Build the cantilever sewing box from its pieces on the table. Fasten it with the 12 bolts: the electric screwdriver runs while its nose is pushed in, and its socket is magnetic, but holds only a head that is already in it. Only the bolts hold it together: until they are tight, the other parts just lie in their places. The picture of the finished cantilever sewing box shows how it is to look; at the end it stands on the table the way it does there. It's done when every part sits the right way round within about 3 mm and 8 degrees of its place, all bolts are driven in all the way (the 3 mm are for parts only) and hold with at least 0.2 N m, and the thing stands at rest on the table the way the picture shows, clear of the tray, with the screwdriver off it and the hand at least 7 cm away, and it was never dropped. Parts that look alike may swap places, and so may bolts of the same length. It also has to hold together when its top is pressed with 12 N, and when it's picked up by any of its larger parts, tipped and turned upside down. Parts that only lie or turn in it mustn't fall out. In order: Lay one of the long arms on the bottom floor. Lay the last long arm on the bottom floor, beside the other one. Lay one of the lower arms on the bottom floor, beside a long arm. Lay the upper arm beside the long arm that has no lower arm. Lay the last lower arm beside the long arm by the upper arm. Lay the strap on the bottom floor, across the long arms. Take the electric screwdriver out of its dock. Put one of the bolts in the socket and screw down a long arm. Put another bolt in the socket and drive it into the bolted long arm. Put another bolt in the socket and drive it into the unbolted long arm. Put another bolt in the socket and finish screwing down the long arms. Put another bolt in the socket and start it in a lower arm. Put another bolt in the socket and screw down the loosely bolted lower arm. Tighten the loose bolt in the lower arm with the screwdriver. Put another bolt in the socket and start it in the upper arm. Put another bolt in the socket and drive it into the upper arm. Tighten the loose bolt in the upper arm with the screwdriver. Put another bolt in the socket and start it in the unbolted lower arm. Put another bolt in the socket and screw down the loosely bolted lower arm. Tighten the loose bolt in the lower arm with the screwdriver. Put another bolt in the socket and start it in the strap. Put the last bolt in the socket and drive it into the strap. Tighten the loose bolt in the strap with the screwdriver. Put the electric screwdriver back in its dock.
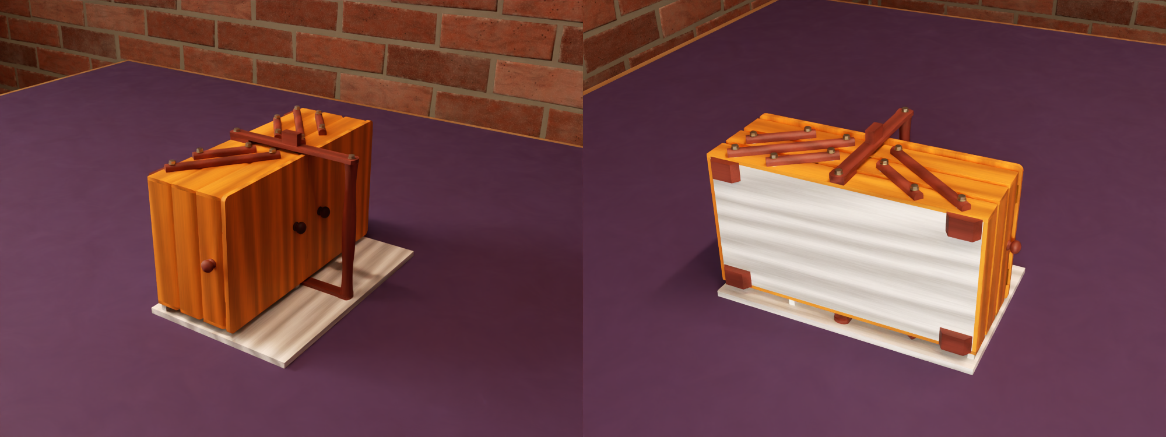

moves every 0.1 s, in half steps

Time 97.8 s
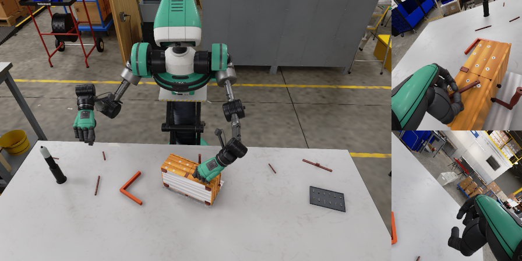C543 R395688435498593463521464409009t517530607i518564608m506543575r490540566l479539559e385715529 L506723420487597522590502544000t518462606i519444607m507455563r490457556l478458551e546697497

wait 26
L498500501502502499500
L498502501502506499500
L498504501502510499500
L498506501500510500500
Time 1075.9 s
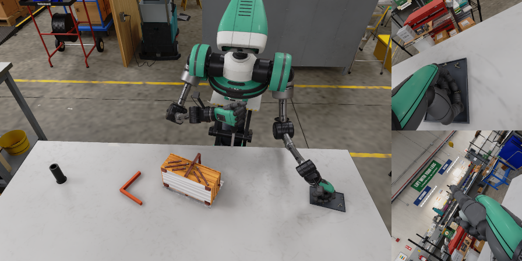C543 R551653453589478540538488408000t567595579i522533570m505530560r489528556l473535567e474720519 L641761409502598479400500494000t518463605i519443606m506457573r490460565l479461559e615735501

Lm500500497r500500497l501499497
Lt500499500i500502500m500500497r500500497l501499497
Lm500500497r500500497
Lt500499501m500500497r500500497l500500498
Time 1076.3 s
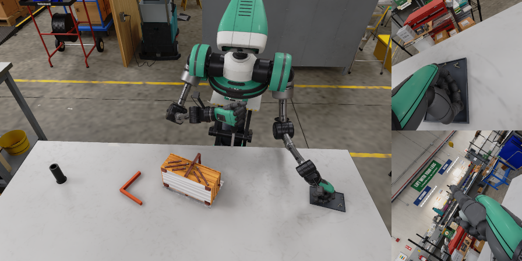C543 R551653453589478540538488408000t567595579i522533570m505530560r489528556l473535567e474720519 L641762409502598479400500494000t518461604i519446605m506457568r490460560l479460555e615735501

Li500500501m500500497r500500497l500500498
Li500501501m500500497r500499498
Lt500499500m500499498l500499499
L501504502t499498500r499498500
